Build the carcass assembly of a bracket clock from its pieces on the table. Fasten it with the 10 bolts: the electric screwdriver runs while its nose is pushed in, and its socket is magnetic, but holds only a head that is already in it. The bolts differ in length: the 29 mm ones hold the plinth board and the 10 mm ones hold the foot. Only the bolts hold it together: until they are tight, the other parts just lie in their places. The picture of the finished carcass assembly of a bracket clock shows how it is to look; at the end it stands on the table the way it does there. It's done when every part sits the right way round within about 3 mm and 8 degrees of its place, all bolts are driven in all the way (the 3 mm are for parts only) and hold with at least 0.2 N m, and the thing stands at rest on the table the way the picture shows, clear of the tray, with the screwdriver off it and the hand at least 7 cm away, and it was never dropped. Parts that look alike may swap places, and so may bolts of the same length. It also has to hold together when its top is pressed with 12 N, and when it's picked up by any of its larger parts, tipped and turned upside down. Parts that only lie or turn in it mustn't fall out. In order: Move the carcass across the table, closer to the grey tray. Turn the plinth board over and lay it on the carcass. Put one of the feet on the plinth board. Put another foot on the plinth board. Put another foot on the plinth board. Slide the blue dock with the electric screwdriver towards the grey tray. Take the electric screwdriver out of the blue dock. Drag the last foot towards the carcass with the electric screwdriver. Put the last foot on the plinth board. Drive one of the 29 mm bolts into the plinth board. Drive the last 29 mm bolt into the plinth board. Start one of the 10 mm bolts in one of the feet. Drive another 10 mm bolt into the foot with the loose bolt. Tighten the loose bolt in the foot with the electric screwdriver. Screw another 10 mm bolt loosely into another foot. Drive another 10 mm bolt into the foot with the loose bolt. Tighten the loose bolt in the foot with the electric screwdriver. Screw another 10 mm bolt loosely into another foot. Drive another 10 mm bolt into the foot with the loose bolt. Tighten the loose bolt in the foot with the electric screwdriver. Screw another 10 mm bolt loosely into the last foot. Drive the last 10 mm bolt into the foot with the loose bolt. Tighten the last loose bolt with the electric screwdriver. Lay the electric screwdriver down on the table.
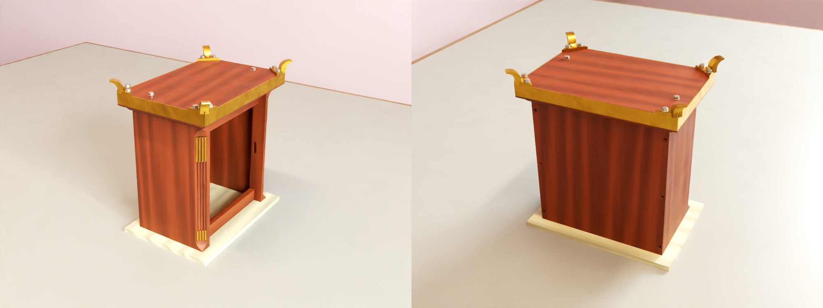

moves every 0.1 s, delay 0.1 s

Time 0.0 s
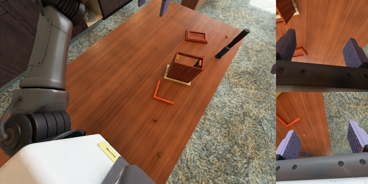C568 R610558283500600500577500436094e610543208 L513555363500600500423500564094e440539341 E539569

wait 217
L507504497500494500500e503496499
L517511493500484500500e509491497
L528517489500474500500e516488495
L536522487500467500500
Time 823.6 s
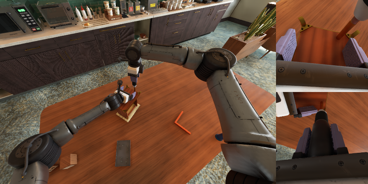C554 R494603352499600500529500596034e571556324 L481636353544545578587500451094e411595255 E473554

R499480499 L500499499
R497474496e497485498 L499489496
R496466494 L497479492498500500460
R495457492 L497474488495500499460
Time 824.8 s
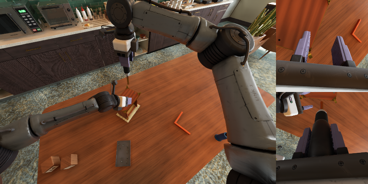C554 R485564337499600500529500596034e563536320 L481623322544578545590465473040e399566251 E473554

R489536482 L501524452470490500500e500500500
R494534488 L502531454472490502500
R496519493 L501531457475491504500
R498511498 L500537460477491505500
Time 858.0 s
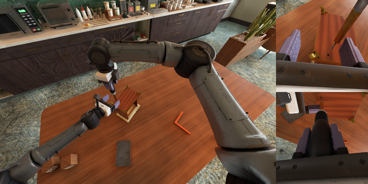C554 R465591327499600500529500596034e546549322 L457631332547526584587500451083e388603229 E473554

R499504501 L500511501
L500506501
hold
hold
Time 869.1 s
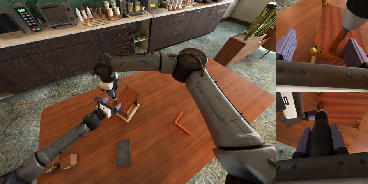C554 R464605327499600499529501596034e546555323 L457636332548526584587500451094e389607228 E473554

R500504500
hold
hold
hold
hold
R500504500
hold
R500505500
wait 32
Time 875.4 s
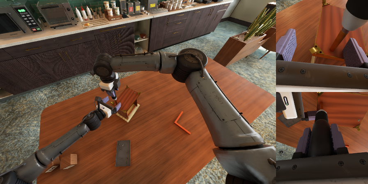C554 R464605327499600499529501596034e546556323 L457636332548526584587500451094e389607228 E473554

hold
hold
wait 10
R500502500
R500498500
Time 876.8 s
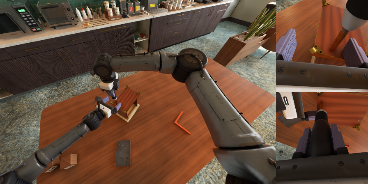C554 R464605327499600499529501596034e546556323 L457636332548526584587500451094e389607228 E473554

R500495500
R500493500
R500488500
R500483500
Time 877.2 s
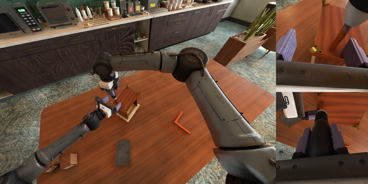C554 R464603327499600500529500596034e546555323 L457636332548526584587500451094e389607228 E473554

R508483504 L499494498
R519483509e518489501 L497484495500500501460
R530480513 L497479489498500502460
R537476515 L500482482496500503460
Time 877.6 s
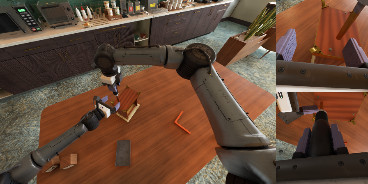C554 R469595329499600500529500596034e550551323 L457632330547527584587500451094e387604228 E473554

R540474517 L503491470492500506460e485469494
R541475517 L505502458487500509460
R540476516 L507509452484500510460
R539477515 L507513451482500511460
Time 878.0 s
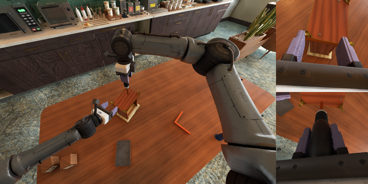C554 R486585336498600500529500596034e565547323 L458630316543543579587502451058e381591225 E473554

R532479513e526491496 L507516451480501513460
R524484510 L507518451479501514464
R513491506 L507522452478501514500e507472515
R505497502e503499499 L507526454476501515500
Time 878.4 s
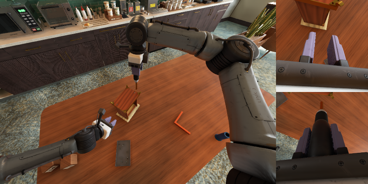C554 R499578341499600500529500596034e577545322 L460637295533570563586504450022e379576227 E473554

L508530457475502516500
L509536459473502517500
L510537465472502517500
R500499501 L510542471471501517500
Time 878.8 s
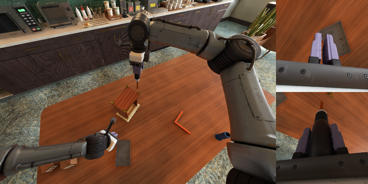C554 R499578341499600500529500596034e578544321 L463649277515594532584505446008e386568238 E473554

L510544478472502516500
L510547485473502515500
L509544492477501513500
L508538497481501510500e533534518
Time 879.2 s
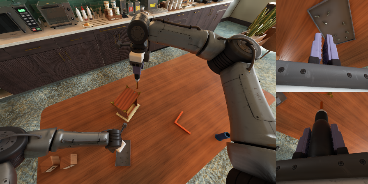C554 R499578341499600500529500596034e578544321 L467668268493599493582502443008e404572255 E473554

L504529499488501506500e517536505
L501523500
L500515500500500501500
hold
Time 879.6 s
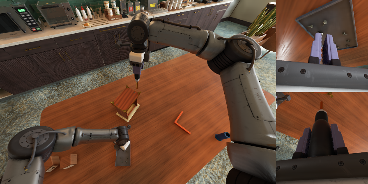C554 R499578341499600500529501596034e578544321 L469680268485596478582499442008e413585259 E473554

L500501501500500500500
hold
hold
hold
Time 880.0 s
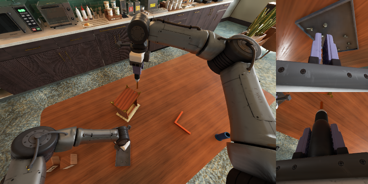C554 R499578341499600500529500596034e578544321 L469681268485596478582500442008e414587259 E473554

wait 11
L500501500
L500506500
L500510500
L501509500
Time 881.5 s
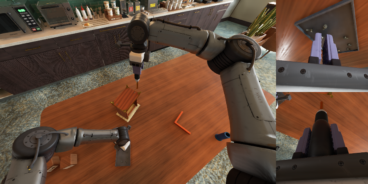C554 R499578341499600500529500596034e578544321 L469683268485596478582500442008e414587259 E473554

L500506501
L500505501
L500505501
hold
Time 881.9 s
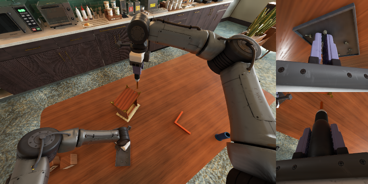C554 R499578341499600500529500596034e578544321 L469685268485596478582500442008e415590259 E473554

hold
L500500500
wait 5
L500500500500500500497
hold
hold
L500500500500500500504
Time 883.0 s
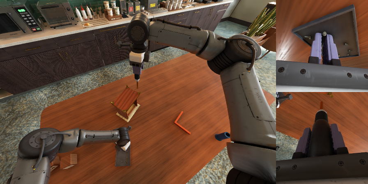C554 R499578341499600500529500596034e578544321 L469686268485596478582500442008e415590259 E473554

hold
L500500500500500500504
hold
hold
hold
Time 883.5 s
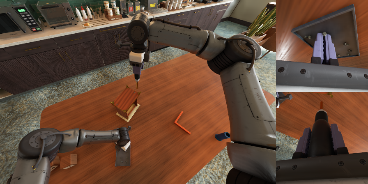C554 R499578341499600500529500596034e578544321 L469686268485596478582500442002e415590259 E473554

hold
hold
L500500501500500500504
hold
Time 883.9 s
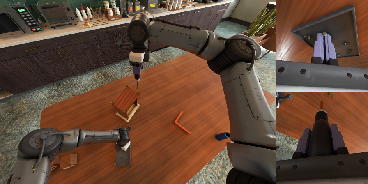C554 R499578341499600500529500596034e578544321 L469686268485596478582500442001e415590259 E473554

hold
hold
hold
hold
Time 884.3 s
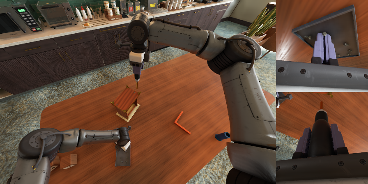C554 R499578341499600500529500596034e578544321 L469686268485596478582500442002e415590259 E473554

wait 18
L500499500500500500509
L500491500
L500480500501500500500
L500470502505499498500
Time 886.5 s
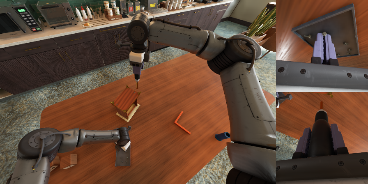C554 R499578341499600500529500596034e578544321 L469684268485596478582500442002e415589259 E473554

L501464503510498497500
L502458505515497495500
L504452507519497493509
L505450512521497492500
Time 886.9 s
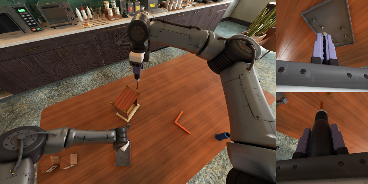C554 R499578341499600500529500596034e578544321 L470670269490599492583504444002e408579257 E473554

L505449517523496491500
L507451523524496489500
L508452528525496488500
L509456534526496487500
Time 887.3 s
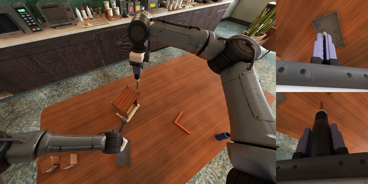C554 R499578341499600500529500596034e578544321 L472648275503597524587510451002e399567251 E473554

L509460538527496487500
L510466544527496486500
L511470549526497485500
L512476552525497485500
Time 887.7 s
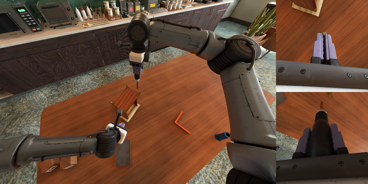C554 R499578341499600500529500596034e578544321 L476631291517579559591509460002e393568246 E473554

L511481553524498486500
L510487554521498488500
L510492554518499489500
L510498553513499492500
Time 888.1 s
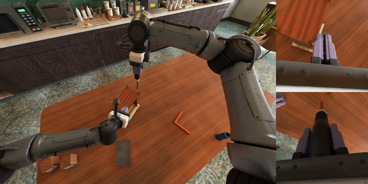C554 R499578341499600500529500596034e578544321 L481623313528551581594503465002e394580246 E473554

L509503551507499496500
L509504546503500499500
L509504539
L508503530
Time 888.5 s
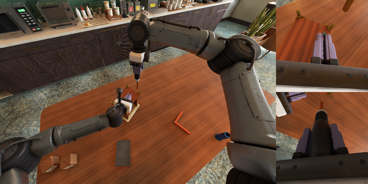C554 R499578341499600500529500596034e578544321 L485622334531538587594500466002e403587252 E473554

L507502524
L504501515
L501501506
hold
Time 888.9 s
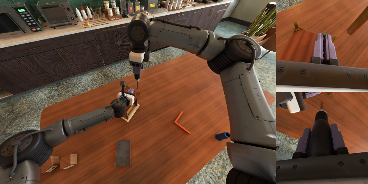C554 R499578341499600500529500596034e578544321 L488623344531538587594500466002e410586257 E473554

hold
hold
hold
hold
hold
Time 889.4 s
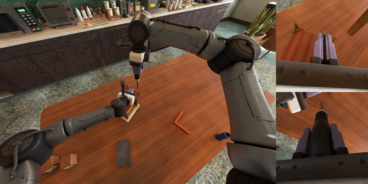C554 R499578341499600500529500596034e578544321 L488623344531538587594501466002e410586257 E473554

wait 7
R499499501
R491499503
R483498506
R479498508
R482499507
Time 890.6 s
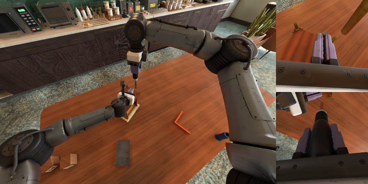C554 R496577343499600500529501596034e574544322 L488623344531538587594501466002e410586257 E473554

R490500504
R496499501
hold
hold
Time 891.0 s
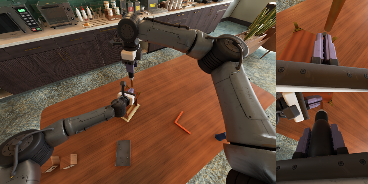C554 R491578344499600500529501596034e568544322 L488623344531538587594501466002e410586257 E473554

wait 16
R500500501
R500503501
R500507501
R500507500 L500499500
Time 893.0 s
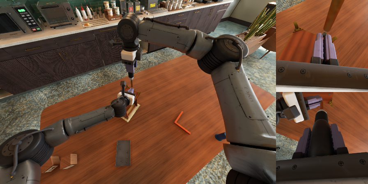C554 R491578345499600500529500596034e568544322 L488623344531538587594501466002e410586257 E473554

R500505500
R499502501
R499502501
R500503500
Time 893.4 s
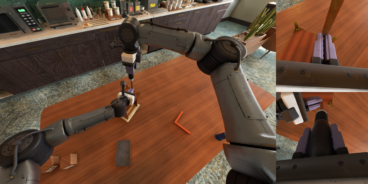C554 R490581345499600500529501596034e569546323 L488623344531538587594501466002e410586257 E473554

R500504500
L500498500501500500509
R500504501 L500498500502500499500
L500498501505500498500
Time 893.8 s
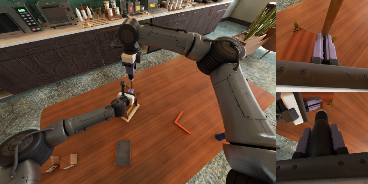C554 R490581345499600500529501596034e569546323 L488623344531539587594501466003e410586257 E473554

R500504500 L501498502509500497500
R500504500 L501498502512500496500
R500505500 L501498501512500496500
R500505500 L501498501512500496500
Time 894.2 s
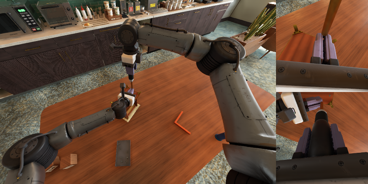C554 R490582345499600500529501596034e569546323 L488624345532528590594501466003e410594254 E473554

L501498502512500495500
R499504500 L501498502513500495500
L501499502512500496500
R500499500 L500500500499500500500
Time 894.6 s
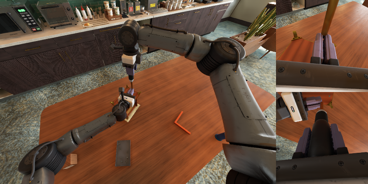C554 R490583345499600500529500596034e569547323 L489624345534511594594500466003e412608249 E473554

hold
hold
hold
hold
